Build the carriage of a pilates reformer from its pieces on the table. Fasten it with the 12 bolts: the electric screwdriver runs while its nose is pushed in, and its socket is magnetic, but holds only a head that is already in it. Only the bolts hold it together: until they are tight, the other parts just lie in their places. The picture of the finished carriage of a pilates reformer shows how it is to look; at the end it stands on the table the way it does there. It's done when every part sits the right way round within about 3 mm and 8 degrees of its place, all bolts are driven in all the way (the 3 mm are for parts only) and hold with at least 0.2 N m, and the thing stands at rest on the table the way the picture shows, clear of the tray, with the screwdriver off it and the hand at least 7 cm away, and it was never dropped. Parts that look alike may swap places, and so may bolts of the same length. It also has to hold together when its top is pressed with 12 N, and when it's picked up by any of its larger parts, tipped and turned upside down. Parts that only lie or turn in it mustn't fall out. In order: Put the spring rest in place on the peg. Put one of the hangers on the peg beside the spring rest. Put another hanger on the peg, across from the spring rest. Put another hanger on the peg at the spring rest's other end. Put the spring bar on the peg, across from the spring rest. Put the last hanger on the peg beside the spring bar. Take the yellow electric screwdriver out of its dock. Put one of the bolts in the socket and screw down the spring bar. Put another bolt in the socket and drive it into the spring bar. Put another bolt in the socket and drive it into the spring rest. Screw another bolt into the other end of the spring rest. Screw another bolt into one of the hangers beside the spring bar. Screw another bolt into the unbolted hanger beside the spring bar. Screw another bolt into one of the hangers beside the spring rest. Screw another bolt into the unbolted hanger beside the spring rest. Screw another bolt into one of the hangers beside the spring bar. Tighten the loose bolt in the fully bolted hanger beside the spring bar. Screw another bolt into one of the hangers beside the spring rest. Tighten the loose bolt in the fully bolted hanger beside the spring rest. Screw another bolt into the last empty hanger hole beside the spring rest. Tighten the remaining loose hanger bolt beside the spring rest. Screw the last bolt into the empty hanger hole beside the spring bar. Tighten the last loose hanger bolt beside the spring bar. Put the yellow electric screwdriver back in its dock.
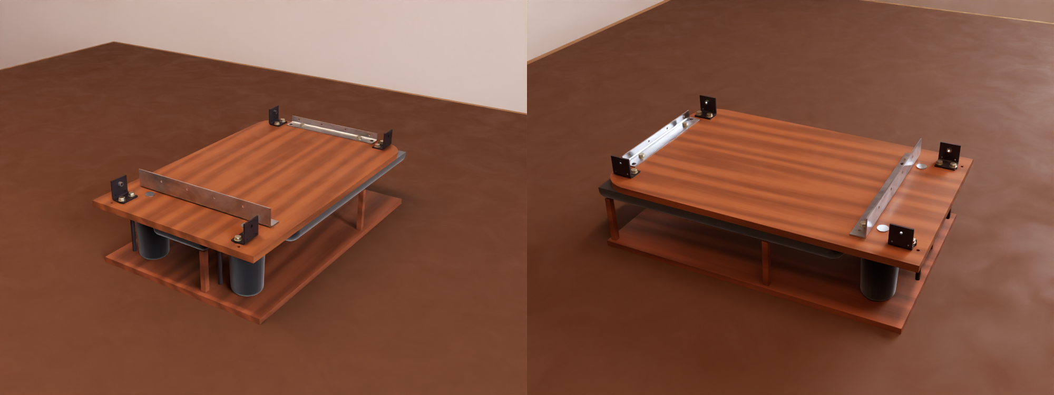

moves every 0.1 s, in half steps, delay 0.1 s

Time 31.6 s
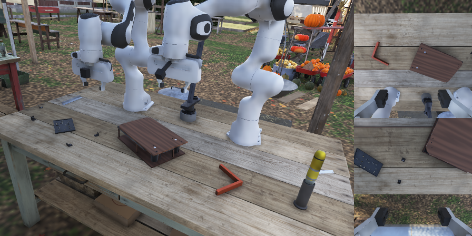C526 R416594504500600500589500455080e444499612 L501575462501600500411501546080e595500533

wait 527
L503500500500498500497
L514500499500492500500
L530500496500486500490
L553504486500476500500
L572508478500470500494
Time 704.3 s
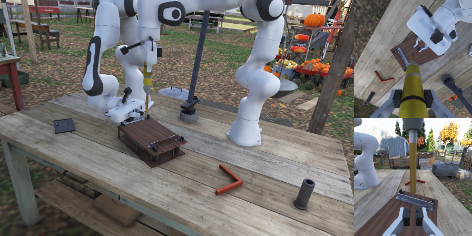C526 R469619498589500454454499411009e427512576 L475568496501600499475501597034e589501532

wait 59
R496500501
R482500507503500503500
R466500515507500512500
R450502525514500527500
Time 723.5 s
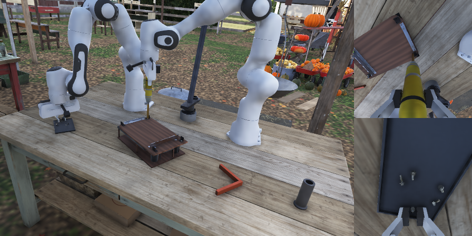C526 R353663551500600500428500431011e404518584 L472597541501600499476501597034e583502537

L500510500
hold
hold
hold
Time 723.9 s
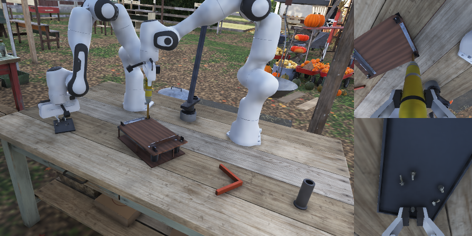C526 R353663551500600500428500431011e404518584 L472597541501600499476501597034e583502537

hold
hold
hold
hold
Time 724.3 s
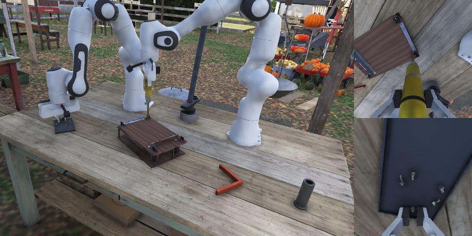C526 R353663551500600500428500431011e404518584 L472597541501600499476501597034e583502537

hold
L502502499500494500500
L502496499500490500500
L502496499500492500500
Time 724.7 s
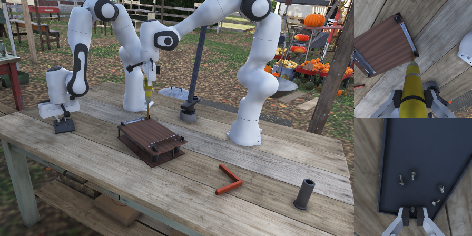C526 R353663551500600500428500431011e404518584 L472597541501600500473501596034e583502537

hold
hold
hold
hold
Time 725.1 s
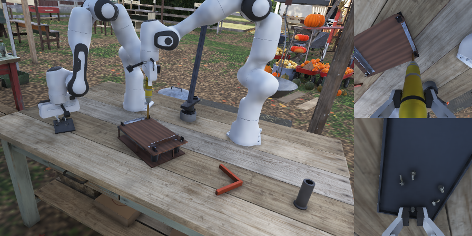C526 R353663551500600500428500431011e404518584 L472597541501600500471501596034e583502537

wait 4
R500500500500500500489
L500490500
L500484500
hold
hold
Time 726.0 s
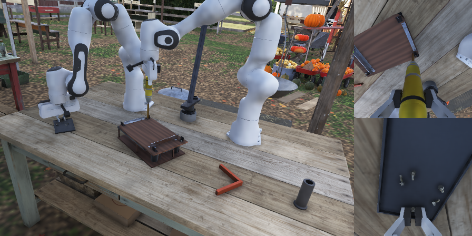C526 R353663551500600500428500431006e404518584 L472596541501600500471501596034e584501537

L500498500
R500498500
R500490497
R503482495
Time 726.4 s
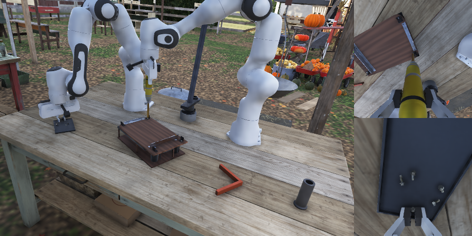C526 R353663551500600500428500431006e404518584 L472595541501600500471501596034e584501537

R506486488
R510498484
R507506487
R503510495
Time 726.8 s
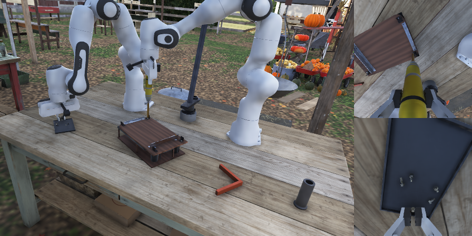C526 R355661548500600500428500431006e406517583 L472595541501600500471501596034e584501537

R500512500
R500510500500500500514
R500506500500500500504
hold
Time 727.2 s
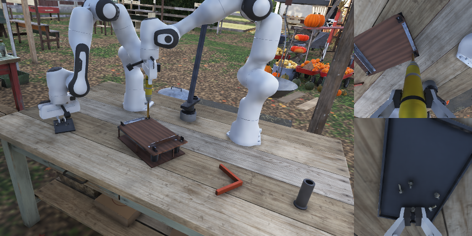C526 R355663548500600500428500431006e405518583 L472595541501600500471501596034e584501537

hold
hold
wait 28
R495500504500502500500
R492500506500504500500
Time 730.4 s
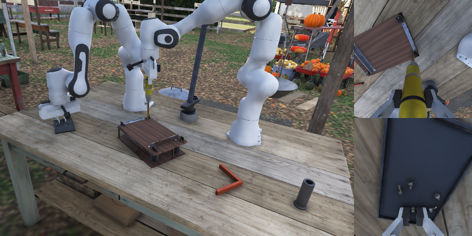C526 R355663548500600500428500431010e404518583 L472595541501600500471501596034e584501537

R493500508
R497500505500502500500
R495500504
R497500503
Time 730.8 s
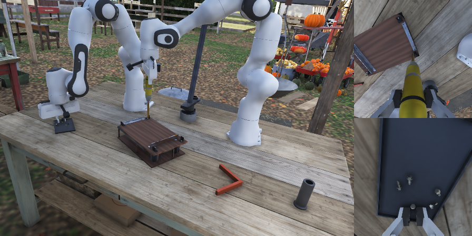C526 R353663549500600500426500432010e404518583 L472595541501600500471501596034e584501537

hold
R500500500500500500490
hold
hold
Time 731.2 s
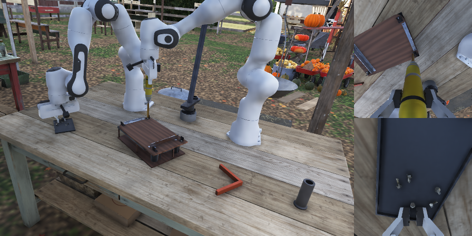C526 R353663550500600500426500433009e404518583 L472595541501600500471501596034e584501537

hold
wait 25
R500498500
R500484500 L500492500
R501466502e516478523 L500484500
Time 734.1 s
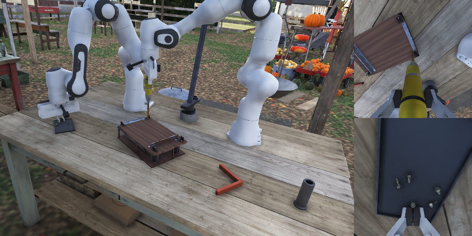C526 R353663550500600500426500433002e404518583 L472595541501600500471501596034e584501537

R513444494499494498500 L498472501
R533432486497488497500 L500466500
R557432472496484495500 L500456500
R579442467495484491500 L499450498
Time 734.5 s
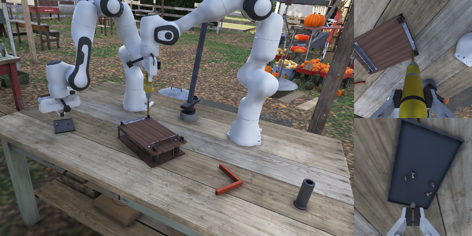C526 R358651548501600498430499429002e414509592 L472589541501600499471501596034e586501538

R594452460494484487500 L492446493
R597458458492484483500 L486446486
R598466456489486480500 L477452475
R596470456488488479500 L469458468500502500500
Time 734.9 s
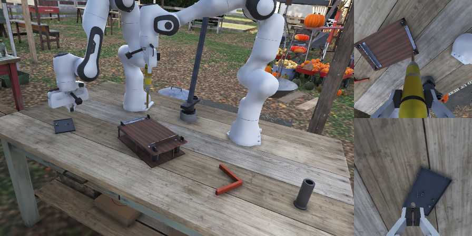C526 R377641540510599494439501421002e426503598 L470579539501600499471501596034e587501538

R598474456486488476500 L466466458
R598474456484490474500 L467472452
R602478454482492471500 L473478445500500500500
R602480451482492468500 L479480442500502500500
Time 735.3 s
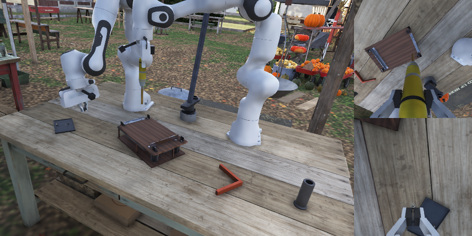C526 R395636532525596486445502417002e432502601 L464572531502600499472501596034e583502535

R600480452481492467500 L491482438
R598478452480492465500 L502486436498502501500
R597480455478494464500 L515488439
R597482458477496462500 L525490441500502500500
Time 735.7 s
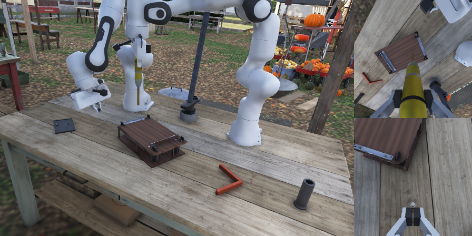C526 R419631521549583475451503413002e436501600 L463569517501600499473501596034e581502533

R595484459476498460500 L534492447
R593484459474498459500 L539492450
R591484457475498456500 L536492453
R588484457474498455500 L532496456500502500500
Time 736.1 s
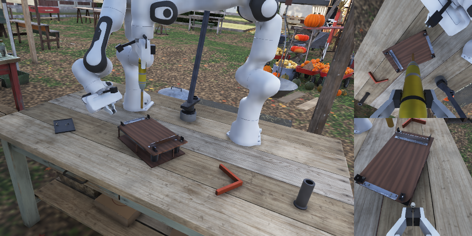C526 R436628514568565465453501412002e435502597 L469568507501600499474501597034e585501533

R583484459474500455500 L524498463
R577484461474500455500 L518496468
R569486465476500458500 L510498477
R563488470479500458500 L505500481
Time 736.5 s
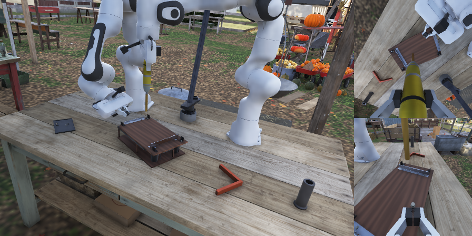C526 R456624505585530457455499411002e429507585 L475567498501600500475501597034e589500533

R554492472481502461500 L501500489
R545496474484502467500 L501498494
R543498473488502479500
R541500474
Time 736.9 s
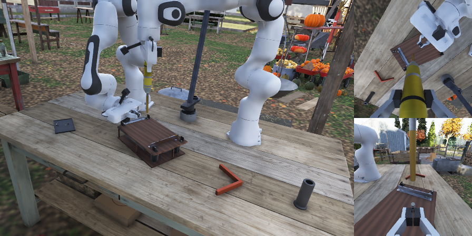C526 R467623500589505455455499411002e424513577 L475568496502600499475501597034e588501532

R536502478
R527502483
R515502490
R506500498500500500500
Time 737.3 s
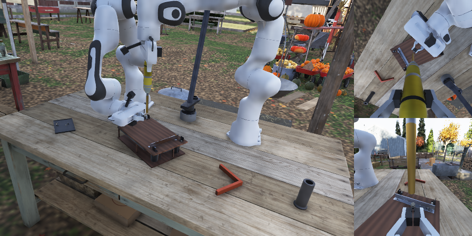C526 R474623495589500454454499411002e424516573 L475568496502600499475501597034e588501532

R500500500
hold
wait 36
R500498500500500500509
R504490499
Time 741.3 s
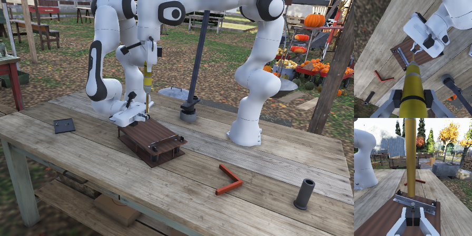C526 R475623495589500454454499411002e424516572 L475568496502600499475501597034e588501532

R510482500500500500509
R508484501500500500509
R503488500500500500509
R499490498
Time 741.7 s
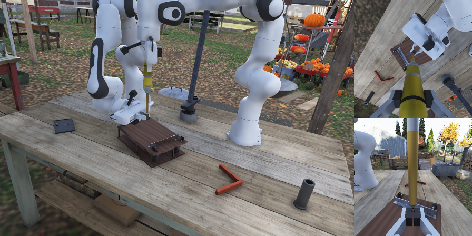C526 R476620495589500454454499411002e426514575 L475568496502600499475501597034e588501532

R500492500500500500509
R500492500500500500509
R500492500
hold
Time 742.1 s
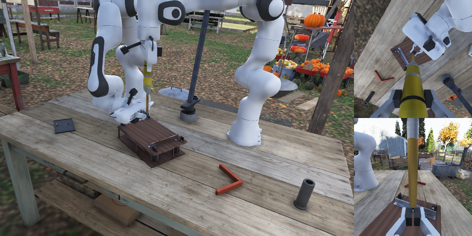C526 R476619495589500454454500411003e427513576 L475567496502600499475501597034e588501532

R500496500499500498509
hold
hold
hold
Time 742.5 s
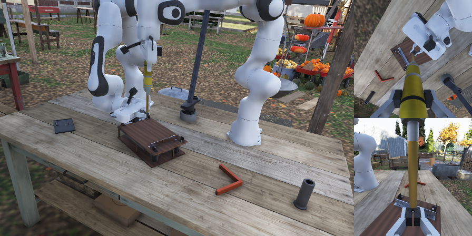C526 R476618495589500454454499411003e427513576 L475567496502600499475501597034e588501532

R500498500500500500490
R498502501
R497506503
hold
R498500501
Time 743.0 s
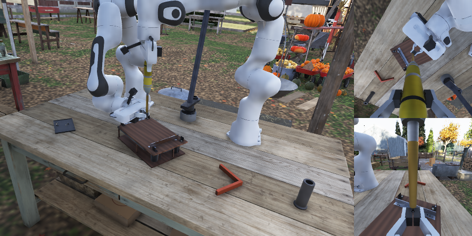C526 R476619495589500454454499411002e427513575 L475567496502600500475501597034e588501532

R498496501
R500494500
R500494500
R500492500
